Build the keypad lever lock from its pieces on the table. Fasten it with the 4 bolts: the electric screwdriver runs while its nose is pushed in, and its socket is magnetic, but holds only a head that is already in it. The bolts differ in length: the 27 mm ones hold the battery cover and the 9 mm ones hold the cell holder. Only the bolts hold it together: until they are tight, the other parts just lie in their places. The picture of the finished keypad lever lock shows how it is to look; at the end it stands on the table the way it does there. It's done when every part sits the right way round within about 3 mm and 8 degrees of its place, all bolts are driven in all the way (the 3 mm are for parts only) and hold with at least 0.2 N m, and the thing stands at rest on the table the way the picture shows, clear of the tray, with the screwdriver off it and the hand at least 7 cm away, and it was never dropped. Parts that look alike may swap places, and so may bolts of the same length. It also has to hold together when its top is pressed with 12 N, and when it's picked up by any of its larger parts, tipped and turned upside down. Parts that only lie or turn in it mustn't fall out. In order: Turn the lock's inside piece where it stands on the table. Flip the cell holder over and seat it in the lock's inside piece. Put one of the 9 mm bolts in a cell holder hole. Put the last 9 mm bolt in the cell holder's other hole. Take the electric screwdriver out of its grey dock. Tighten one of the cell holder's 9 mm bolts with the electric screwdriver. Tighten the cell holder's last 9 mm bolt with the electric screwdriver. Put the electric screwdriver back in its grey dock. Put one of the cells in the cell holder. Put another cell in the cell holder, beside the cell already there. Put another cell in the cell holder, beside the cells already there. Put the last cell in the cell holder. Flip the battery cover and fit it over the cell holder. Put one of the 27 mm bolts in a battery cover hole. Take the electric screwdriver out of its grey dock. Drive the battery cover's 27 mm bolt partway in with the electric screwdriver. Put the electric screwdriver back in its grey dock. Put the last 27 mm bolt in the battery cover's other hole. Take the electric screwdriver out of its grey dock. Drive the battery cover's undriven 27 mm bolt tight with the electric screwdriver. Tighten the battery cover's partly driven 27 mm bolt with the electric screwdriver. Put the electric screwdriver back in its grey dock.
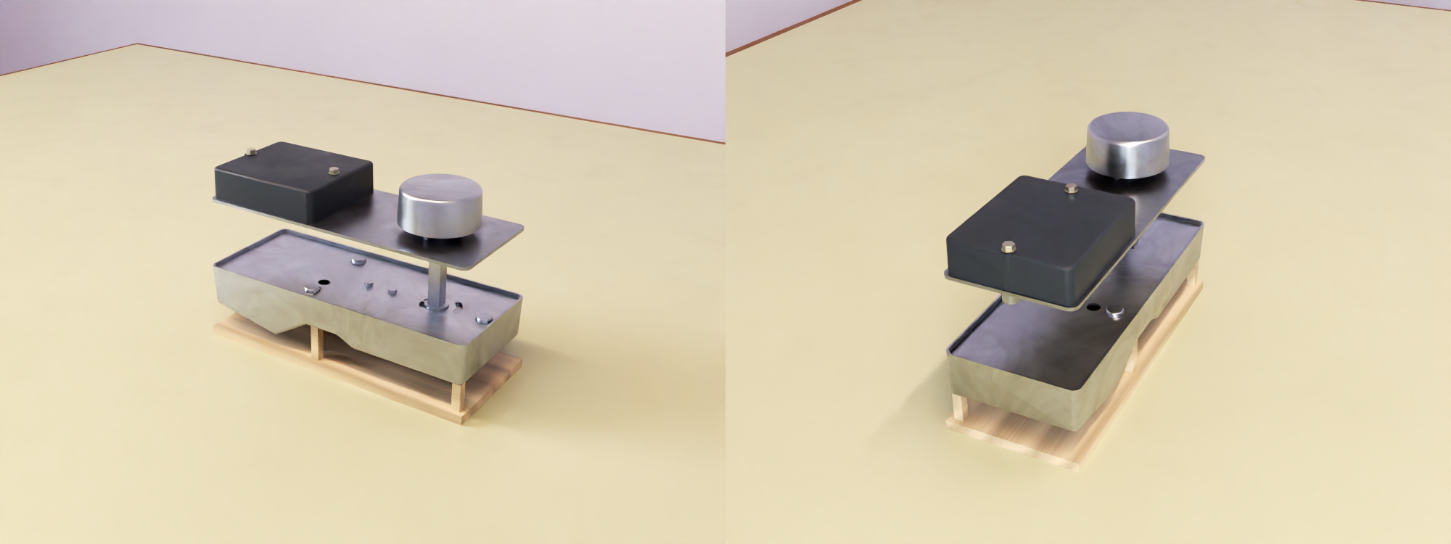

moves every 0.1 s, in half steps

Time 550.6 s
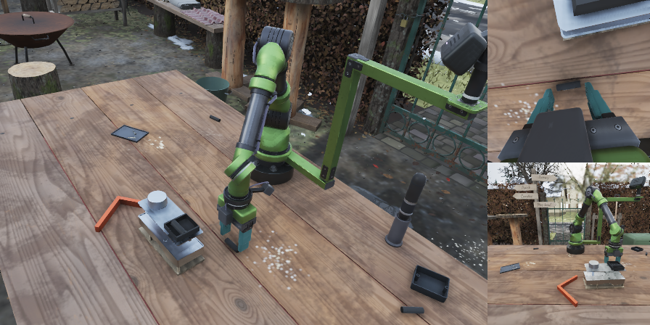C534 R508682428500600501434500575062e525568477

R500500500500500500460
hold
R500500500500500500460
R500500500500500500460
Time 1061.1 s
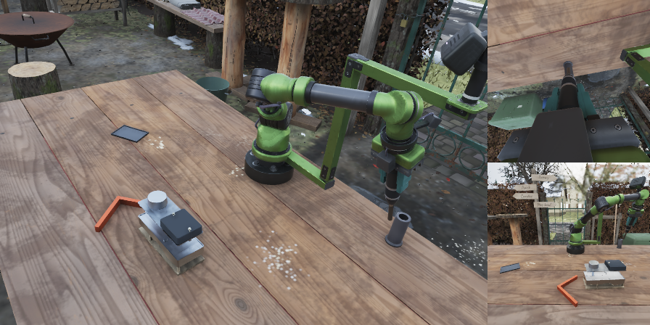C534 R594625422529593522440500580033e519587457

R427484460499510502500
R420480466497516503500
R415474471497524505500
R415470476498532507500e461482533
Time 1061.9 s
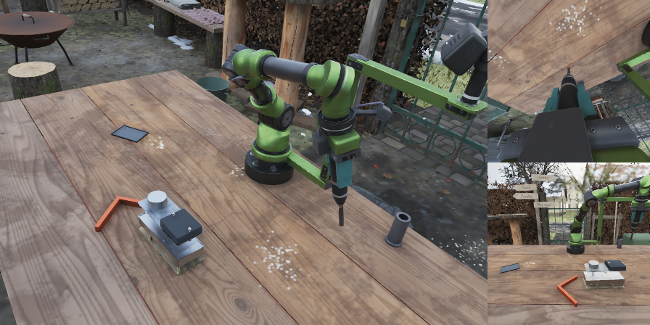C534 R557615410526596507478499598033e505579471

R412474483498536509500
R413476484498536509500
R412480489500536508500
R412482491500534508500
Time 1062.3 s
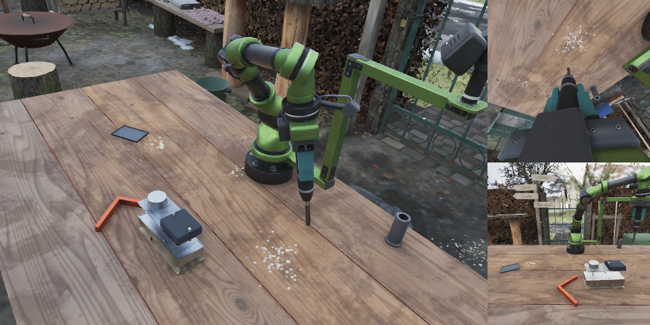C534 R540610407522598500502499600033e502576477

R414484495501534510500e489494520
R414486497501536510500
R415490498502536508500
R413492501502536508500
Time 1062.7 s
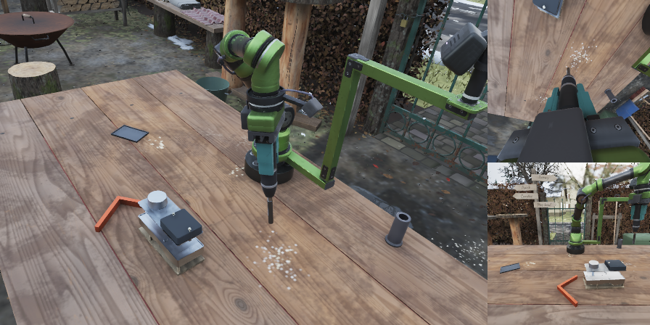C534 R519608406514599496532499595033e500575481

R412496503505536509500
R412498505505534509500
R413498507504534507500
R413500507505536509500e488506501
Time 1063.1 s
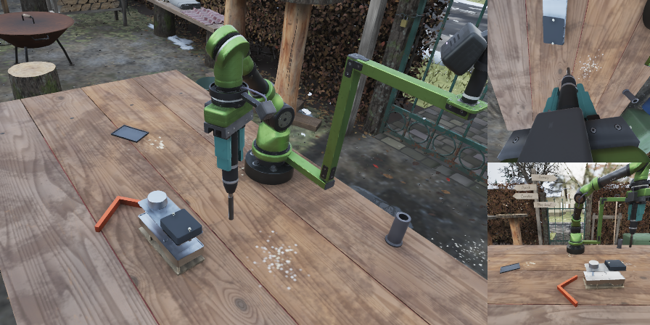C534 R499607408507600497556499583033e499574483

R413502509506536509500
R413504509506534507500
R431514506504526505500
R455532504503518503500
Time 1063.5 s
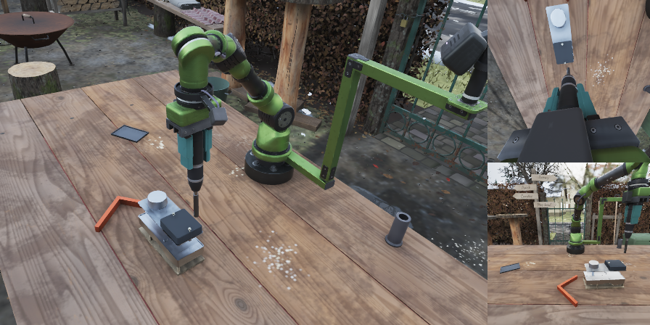C534 R484609409502600499572499569033e496577482

R476538502503510503500
R492532500501504502500
R502518499
hold
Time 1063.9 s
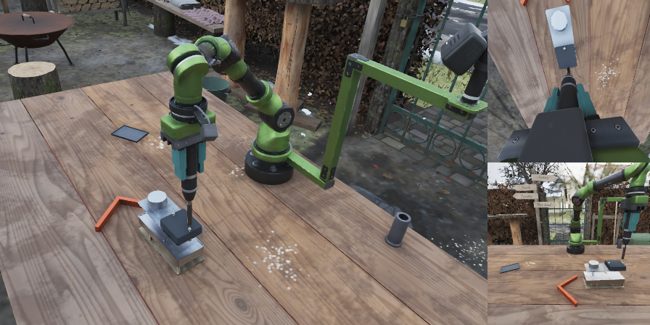C534 R481616409501600500575499566033e493578483

hold
R500498500
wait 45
R500500500
R499506498
R499512498
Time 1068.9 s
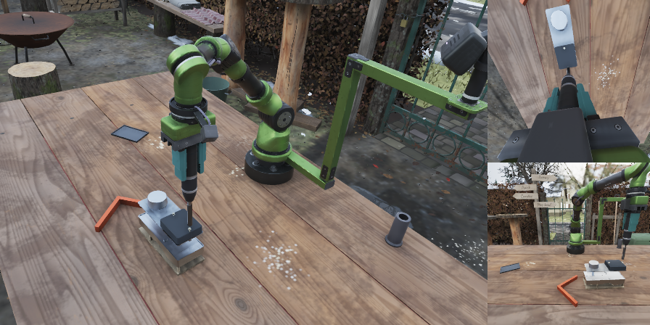C534 R481617409501600500575499566033e493578484

R499512498
R500510500
R500508500
R501508502
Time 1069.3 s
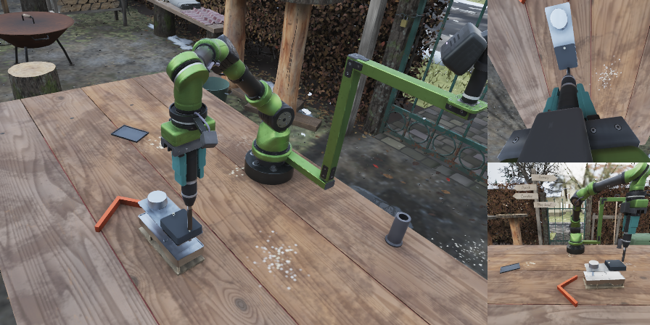C534 R481620409501600500575499566033e492579484

R500504500
hold
R500506500
hold
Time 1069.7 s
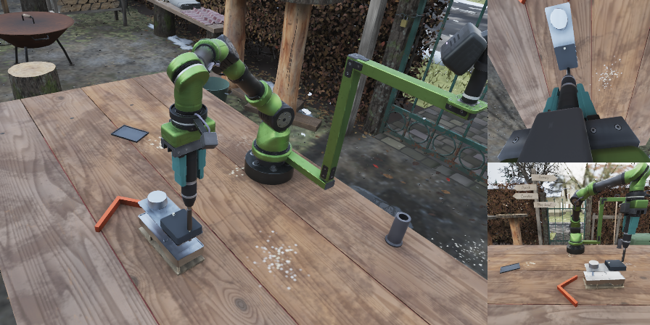C534 R481620409500600500575500566033e492579484

hold
hold
R500506500
hold
hold
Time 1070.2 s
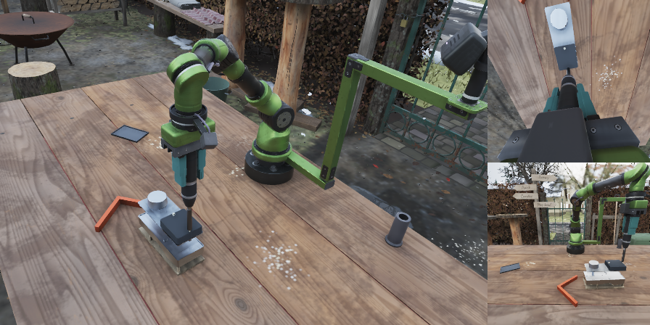C534 R481620409500600500575500566033e492579484

R500506500
hold
R500508500
hold
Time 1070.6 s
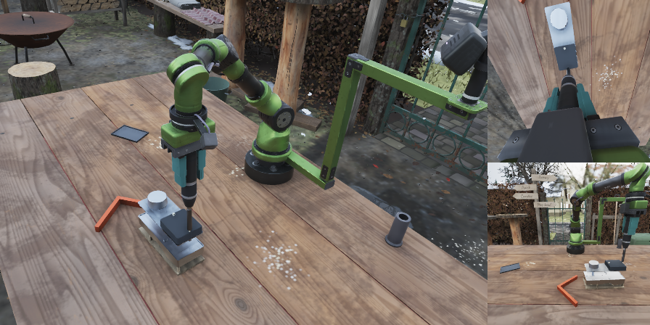C534 R481621409500600500575500566033e492579484

R500506500
hold
hold
hold
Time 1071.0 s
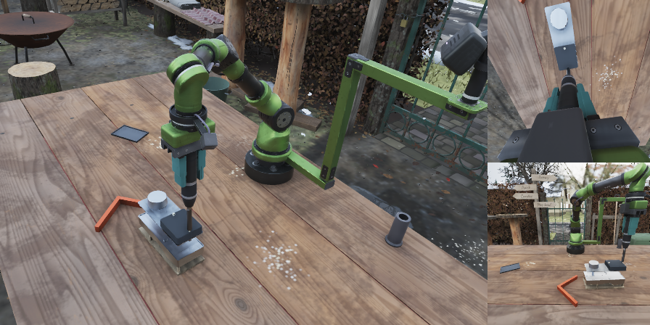C534 R481621409500600500575500566033e492579484

hold
R500508500
hold
R500506500
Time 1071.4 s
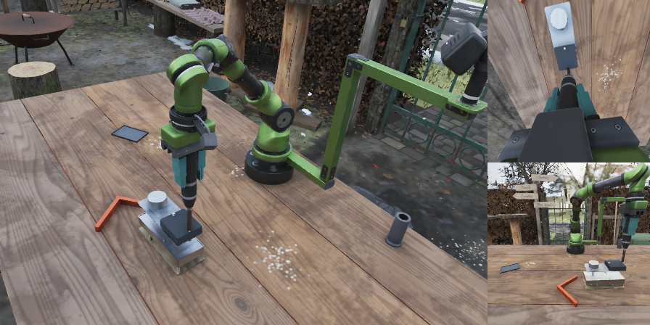C534 R481621409500600500575500566033e491579485

hold
hold
hold
hold
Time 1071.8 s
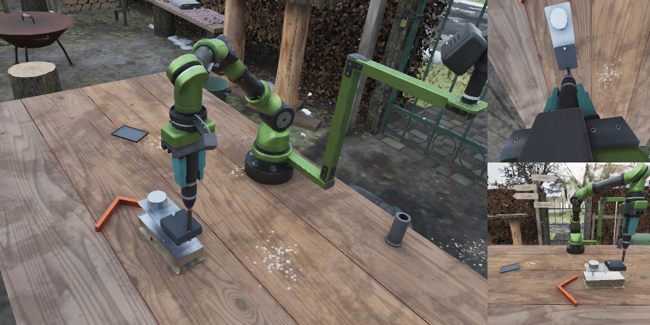C534 R481621409500600500575500566033e491579484

hold
hold
hold
Re617436480
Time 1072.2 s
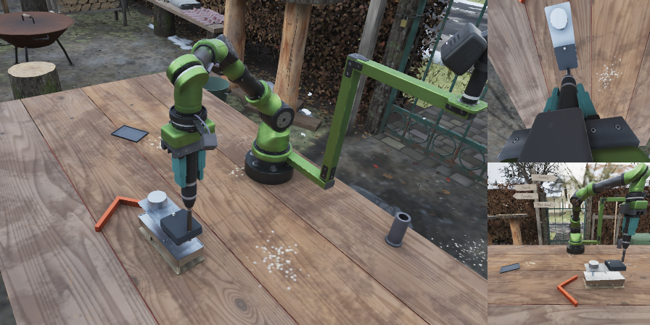C534 R481621409500600500575499566033e491579484

hold
R497500503
R495502504
R498508501
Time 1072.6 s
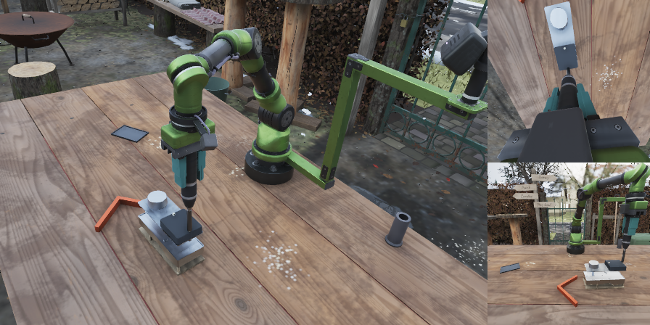C534 R481621409500600500575500566033e506571482

hold
R500508500
hold
hold
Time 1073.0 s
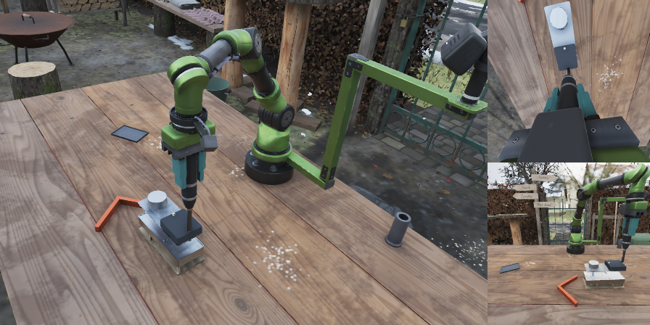C534 R481622409500600500575500566033e506571482

hold
hold
R500508500
hold
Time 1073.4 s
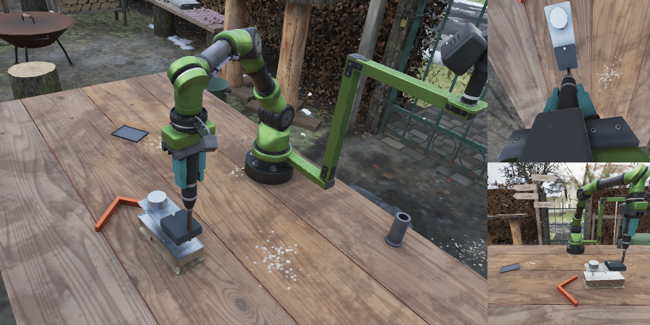C534 R481622409500600500575500566033e506571482

hold
hold
hold
R500508500
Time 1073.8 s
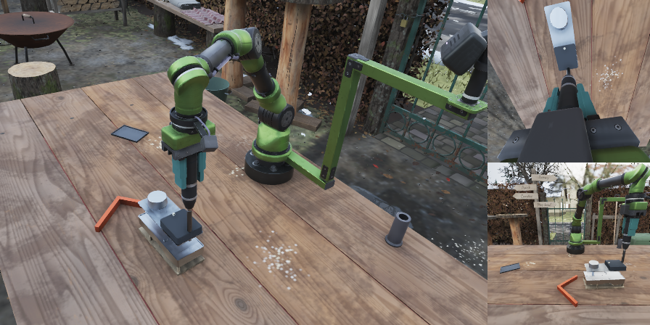C534 R481622409500600500575500566033e506571482

hold
hold
R500508500
hold
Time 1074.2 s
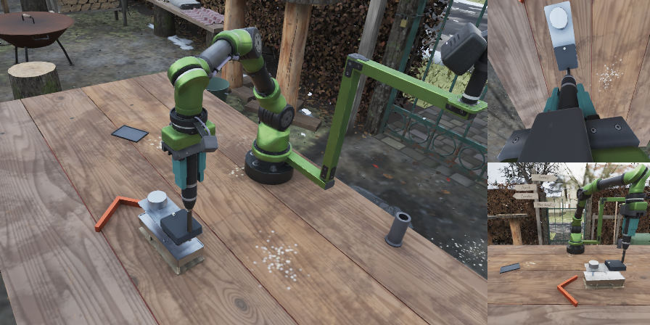C534 R481622409500600500575500566033e506571482

hold
hold
R500508500
hold
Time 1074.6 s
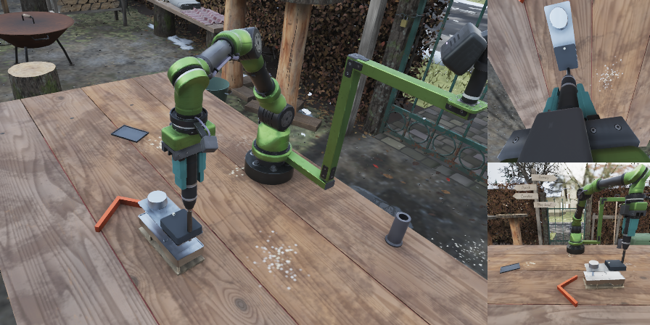C534 R481622409500600500575500566033e506571482

hold
R500508500
hold
hold
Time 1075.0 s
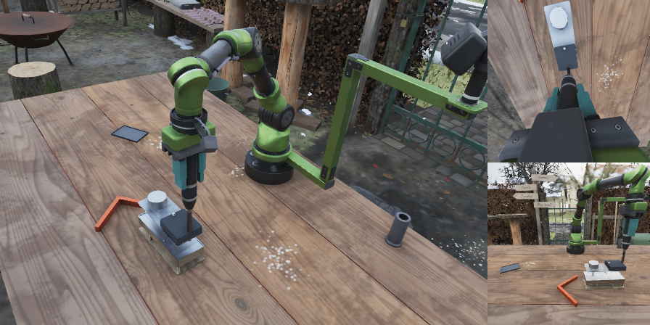C534 R481622409500600500575500566033e506571482

R500510500
hold
hold
hold
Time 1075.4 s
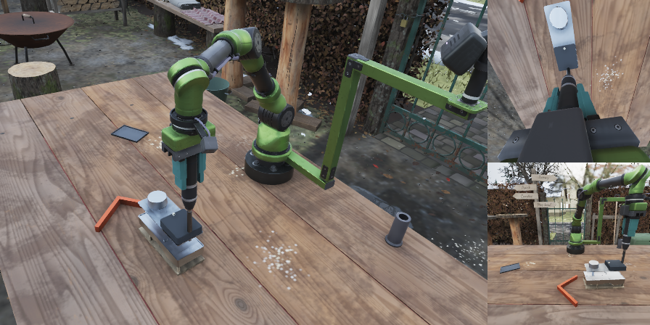C534 R481622409500600500575500566033e506571482

hold
hold
hold
hold
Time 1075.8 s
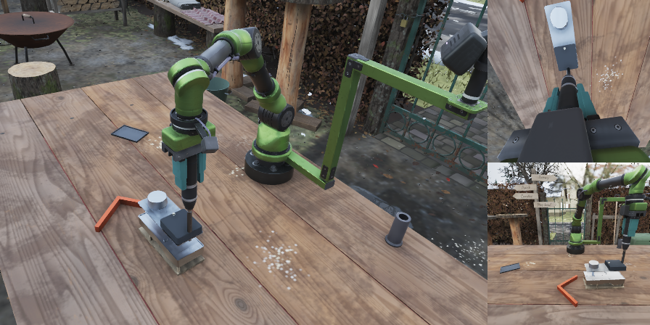C534 R481622409500600500575500566033e506571482

hold
hold
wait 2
Re558490476
hold
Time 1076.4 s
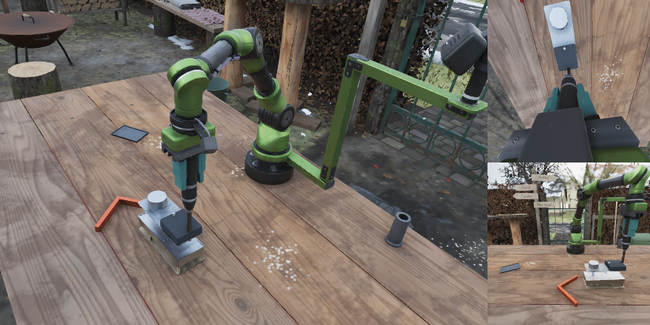C534 R481623409501600500575499566033e509570481

R500508500
R502506499
R499504498
R500492500
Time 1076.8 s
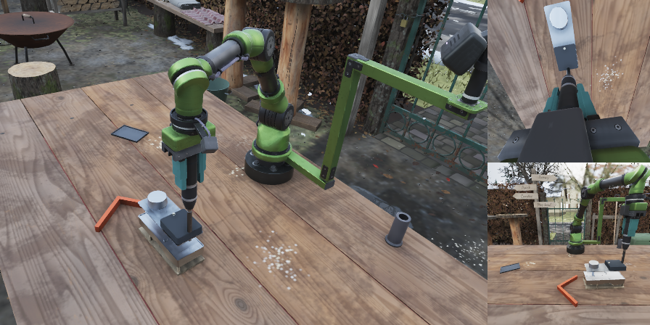C534 R481622409500600500575500566033e514570479

R499480502
R486472518
R470468535
R459480547
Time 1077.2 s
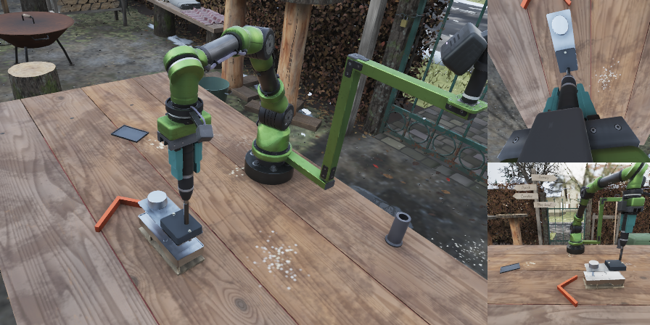C534 R479618412501600500575499566033e513568481

R456494551
R465502541
R478504527
R491502513
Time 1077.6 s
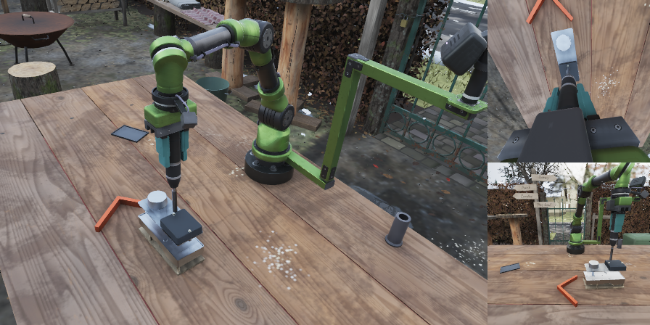C534 R471618421501600500575499566033e512566487

R497500503
hold
hold
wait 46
R500502500
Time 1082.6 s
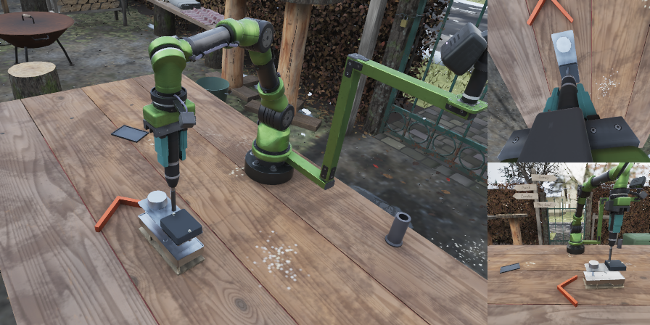C534 R470618422501600500575500566033e512566487

R499508502
R499512502
R498510501
R500508500
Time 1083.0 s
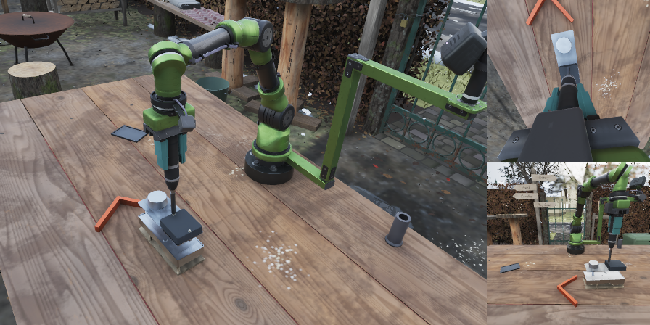C534 R470620422501600500575500566033e512566487

R500510500
R500512500
hold
hold
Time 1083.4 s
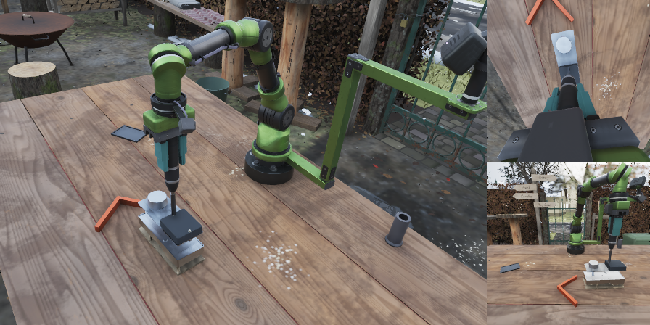C534 R470621422501600500575500566033e512566487

hold
hold
R500506500
R500508500
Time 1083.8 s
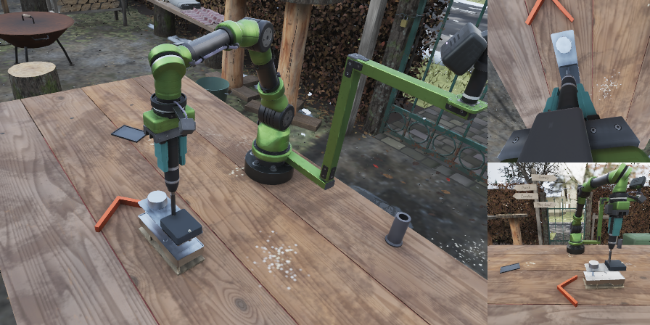C534 R470621422501600500575500566033e512566487

hold
hold
hold
hold
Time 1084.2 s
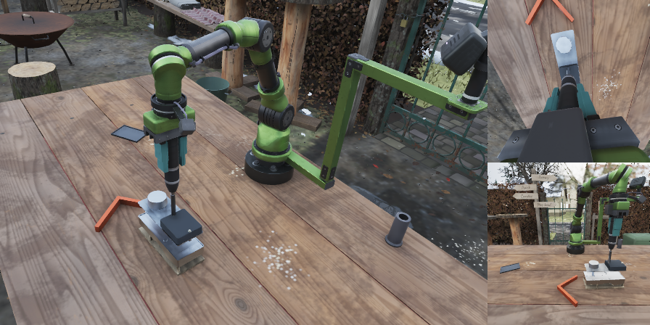C534 R470622422500600500575500566033e512566487

R500508500
hold
hold
hold
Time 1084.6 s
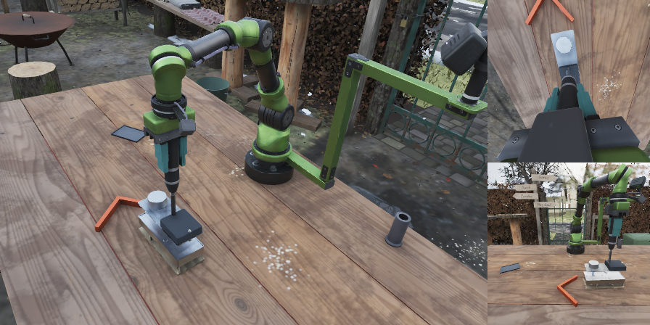C534 R470622422500600500575500566033e512566487

hold
hold
R500508500
hold
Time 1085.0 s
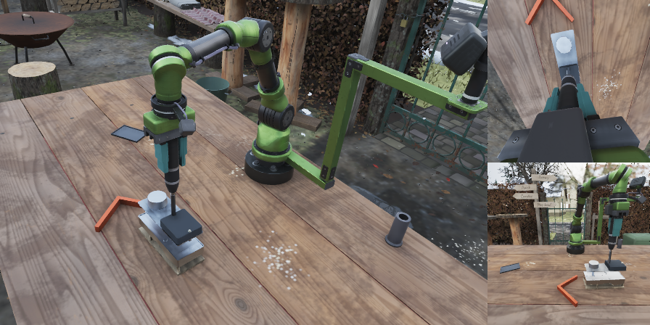C534 R470622422500600500575500566033e512566487

hold
hold
hold
hold
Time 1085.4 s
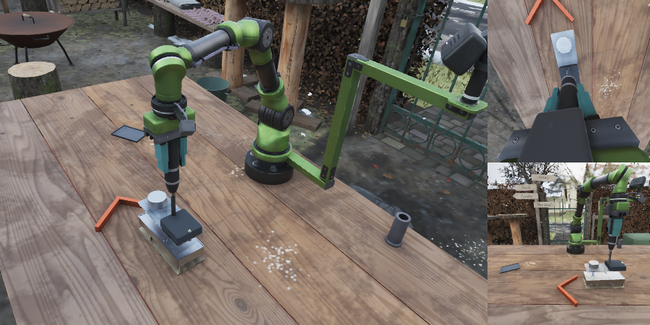C534 R470622422500600500575500566033e512566487

R500508500
hold
hold
hold
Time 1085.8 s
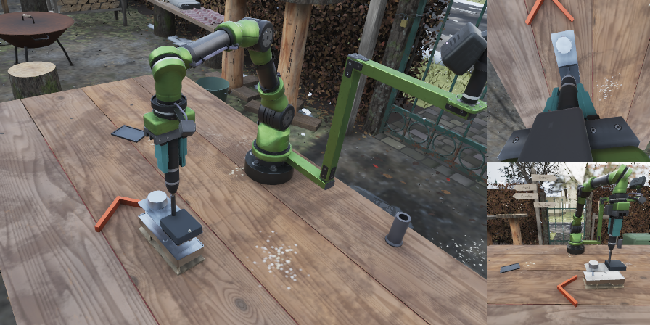C534 R470622422500600500575500566033e512566487

hold
R500508500
hold
hold
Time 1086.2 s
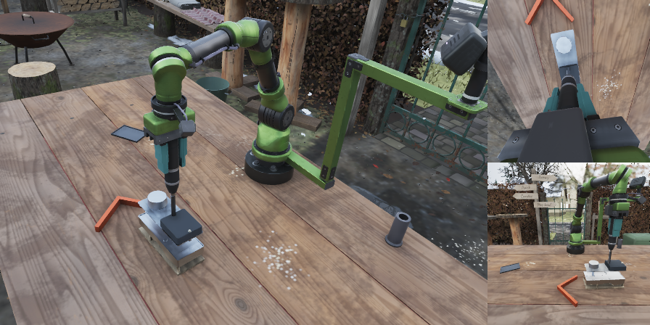C534 R470622422500600500575500566033e512566487

hold
hold
hold
hold
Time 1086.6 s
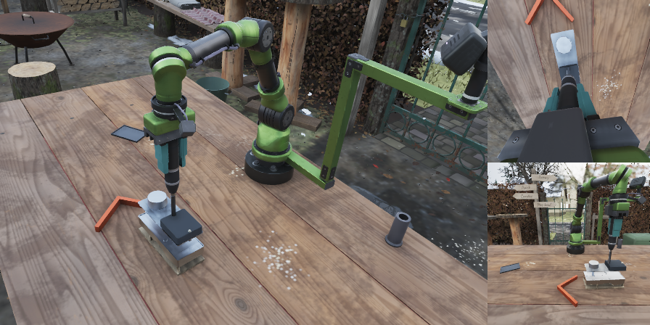C534 R470622422500600500575500566033e512566487

Re519500486
hold
R500506500
hold
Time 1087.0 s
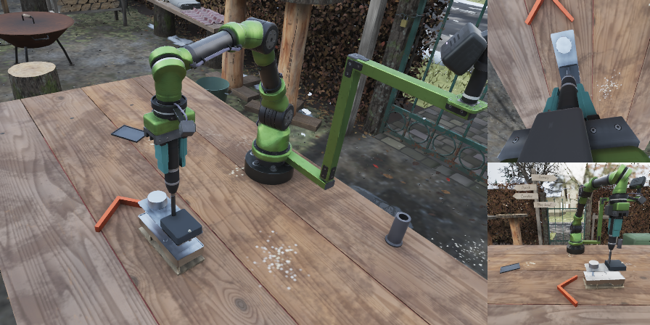C534 R470622422500600500575500566033e515566485

R500502500
R500488500
R502472499
R510452497499496498500
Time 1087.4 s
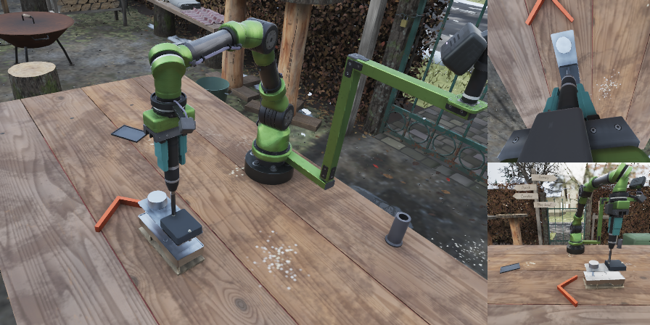C534 R470620422500600500575500566033e515566485

R526450491498490499500
R557468482495478497500
R584484475495468495500
R596492472496464493500
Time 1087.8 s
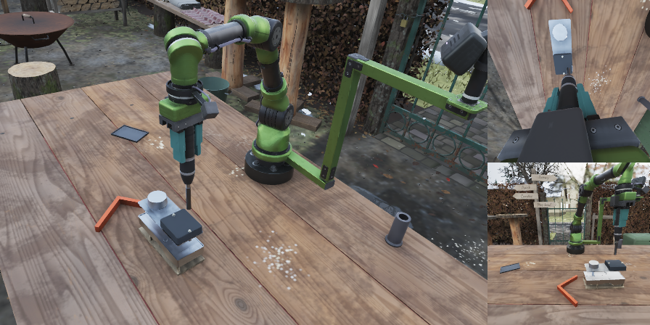C534 R482613418503600497564500577033e518564487

R598494471495464491500
R598494471495464491500
R596496474495464491500
R597498476495464491500
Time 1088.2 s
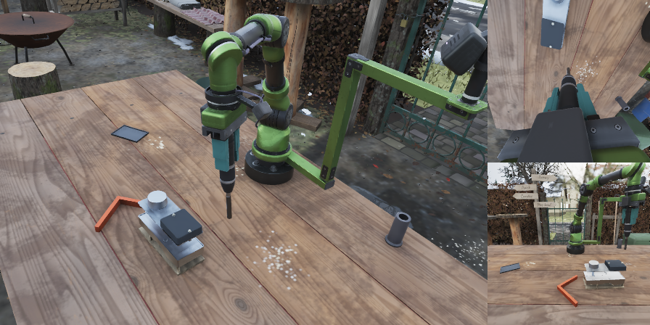C534 R503612412510599496541499591033e523563487

R598500479495464491500
R600504485497462490500
R599506490499462490500
R598508494499464490500
